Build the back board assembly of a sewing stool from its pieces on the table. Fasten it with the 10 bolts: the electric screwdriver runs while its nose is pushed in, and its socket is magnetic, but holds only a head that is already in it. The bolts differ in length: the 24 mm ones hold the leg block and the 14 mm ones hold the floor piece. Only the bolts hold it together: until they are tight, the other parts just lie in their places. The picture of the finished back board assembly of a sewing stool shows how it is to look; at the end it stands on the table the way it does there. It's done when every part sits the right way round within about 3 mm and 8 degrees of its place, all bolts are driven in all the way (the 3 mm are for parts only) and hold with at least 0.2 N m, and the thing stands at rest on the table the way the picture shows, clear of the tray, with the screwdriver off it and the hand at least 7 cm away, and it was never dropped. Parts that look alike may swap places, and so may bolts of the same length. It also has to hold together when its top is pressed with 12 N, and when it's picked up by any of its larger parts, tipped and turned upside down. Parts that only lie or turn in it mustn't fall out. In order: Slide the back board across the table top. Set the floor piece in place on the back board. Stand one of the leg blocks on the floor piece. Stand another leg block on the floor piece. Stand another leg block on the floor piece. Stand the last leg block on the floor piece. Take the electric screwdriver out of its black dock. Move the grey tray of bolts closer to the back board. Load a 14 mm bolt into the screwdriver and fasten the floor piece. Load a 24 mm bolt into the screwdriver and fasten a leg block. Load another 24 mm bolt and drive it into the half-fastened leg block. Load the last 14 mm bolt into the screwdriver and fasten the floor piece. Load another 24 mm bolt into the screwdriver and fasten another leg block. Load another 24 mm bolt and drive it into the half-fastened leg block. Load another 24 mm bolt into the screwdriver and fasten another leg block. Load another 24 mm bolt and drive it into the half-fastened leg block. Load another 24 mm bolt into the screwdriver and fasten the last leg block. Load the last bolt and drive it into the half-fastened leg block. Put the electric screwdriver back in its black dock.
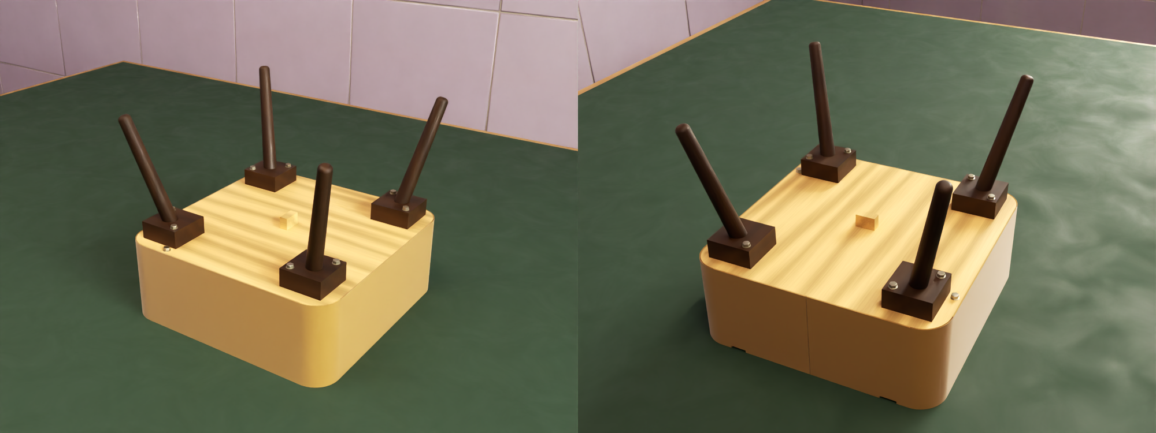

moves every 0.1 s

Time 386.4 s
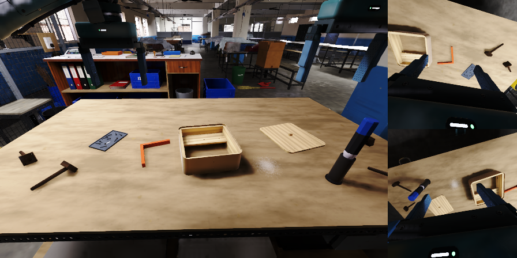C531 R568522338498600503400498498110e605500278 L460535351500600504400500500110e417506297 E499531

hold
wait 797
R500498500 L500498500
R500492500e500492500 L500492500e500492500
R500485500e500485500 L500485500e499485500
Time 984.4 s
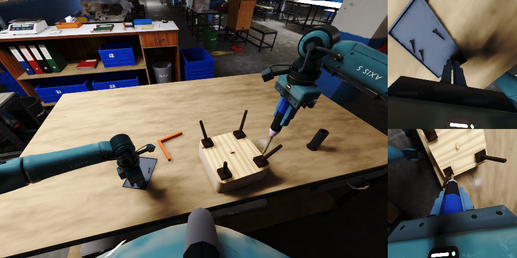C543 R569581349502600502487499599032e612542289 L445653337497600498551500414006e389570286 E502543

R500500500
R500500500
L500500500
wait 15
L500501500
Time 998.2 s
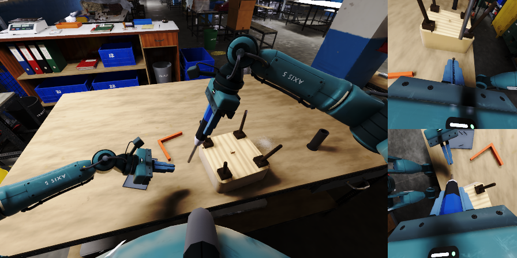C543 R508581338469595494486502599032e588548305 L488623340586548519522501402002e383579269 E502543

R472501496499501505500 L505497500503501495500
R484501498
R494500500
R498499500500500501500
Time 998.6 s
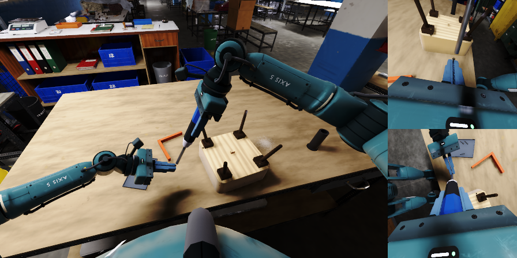C543 R501582337467594494487502599032e583550306 L489622340587545520521502402002e384581268 E502543

hold
hold
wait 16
L501499500
L502495499
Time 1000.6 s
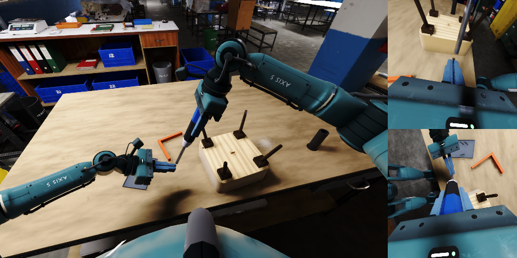C543 R501582337466594494487502599032e583550306 L489622340587545520521502402002e384581268 E502543

L502493499
L501494500
L501496500
L501497499
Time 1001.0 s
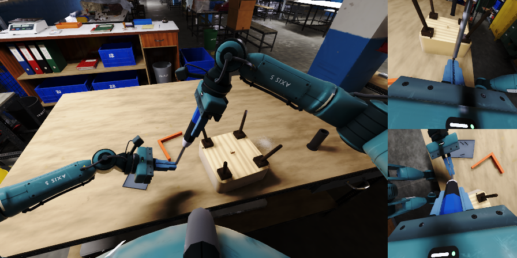C543 R501582337466594494487502599032e583550306 L489620340587545520521502402002e384580268 E502543

L501497499
L502496500
L503495500
L503493500
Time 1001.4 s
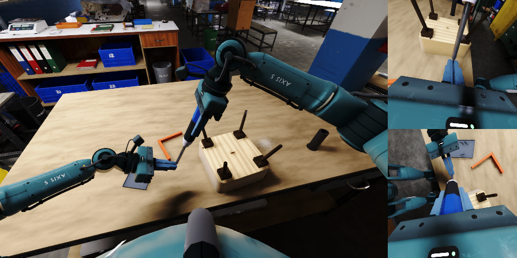C543 R501581337466594493487502599032e583550306 L490619339587546520521502402002e383579269 E502543

L504492501
hold
L503494501
L502495501
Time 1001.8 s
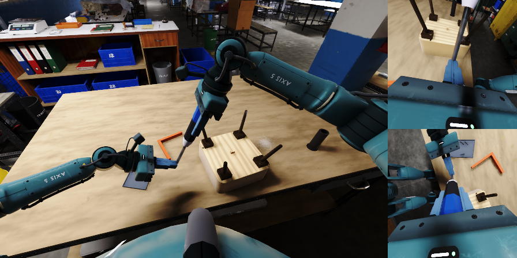C543 R501581337466594493487502599032e583549306 L490617340587546520521502402000e383578270 E502543

L502495501
hold
L502495500
hold
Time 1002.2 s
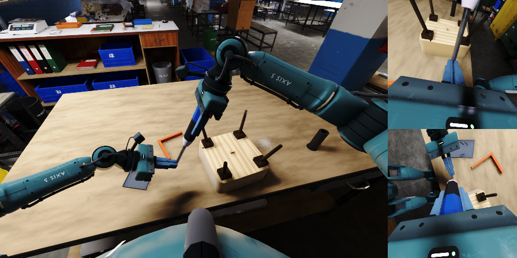C543 R501581337466594493487502599032e583549306 L490617340586546519521502402002e383578270 E502543

L502495500
hold
L501498500
L500502500
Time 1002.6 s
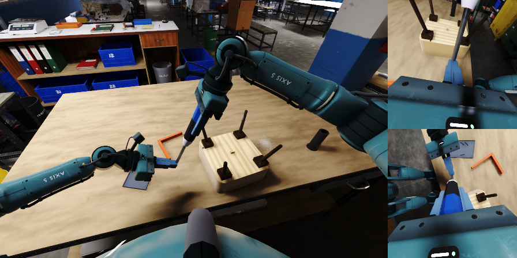C543 R501581337466594493486503599032e583549306 L490617340586546520521502402000e383578270 E502543

L500503500
hold
hold
hold
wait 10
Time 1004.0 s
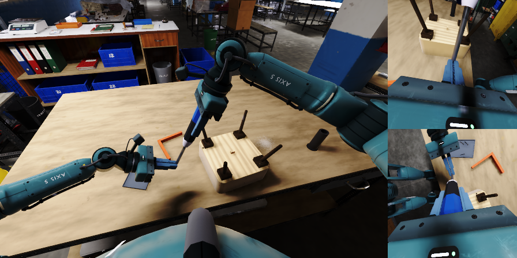C543 R501582337466594493487502599032e583550306 L490618340587546520521502402002e383579269 E502543

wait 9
L500500500500500500507
hold
hold
hold
hold
hold
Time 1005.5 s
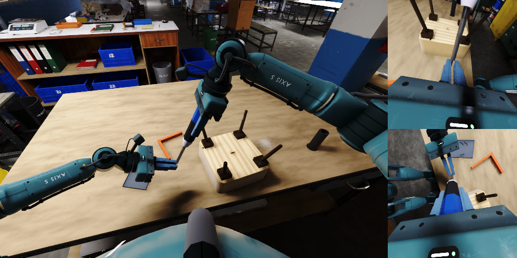C543 R501582337466594494487502599032e583550306 L490618340587546519521502402007e383579269 E502543

L497500500
L492500499
R501499500 L486502499498499502500
R504497500500500499500 L478507501494497508500
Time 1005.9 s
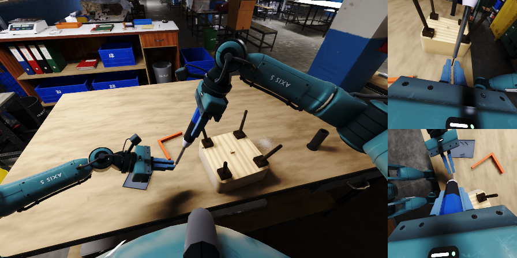C543 R501582337466594493487502599032e583550306 L487619340586547520522501402008e382578268 E502543

R510496499501500496500 L470512504490495514500
R519495497502500492500 L464519509485493520500
R528494495503500488500 L459524513482490526500
R538494494504500484500 L457526515481487529500
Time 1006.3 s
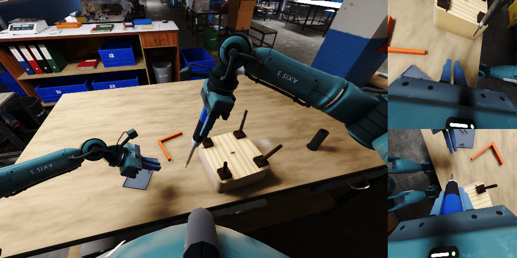C543 R509580336477597496487501599032e586546306 L470629343567573515533489406008e379569272 E502543

R541494493504500482500 L456526514482486530500
R535496494503500485500e512483495 L455526514484484531500
R525499495502500489500e510483496 L456524513486484531500
R514501497501500494500 L460521512489485528500
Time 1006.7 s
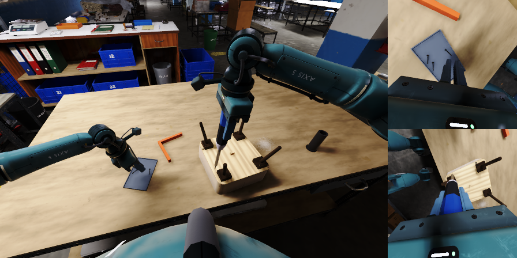C543 R524580333499600501487499599032e591540304 L447645349525597505559489420008e385567282 E502543

R505502499501500497500e502493499 L466518509492487523500
L477511506495491516500
R500499500 L488507502497495510500
L496503500
